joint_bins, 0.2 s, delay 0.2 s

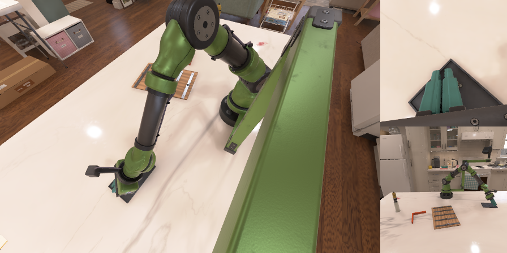R joints -51 46 23 98 -101 28 -88, 258 515 21, 41 46 -79, 75 -66 0, 6. Camera 12 442 530, 24 -44 -87, -88 -48 0

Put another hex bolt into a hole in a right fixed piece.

130 124 131 129 141 130 116 12
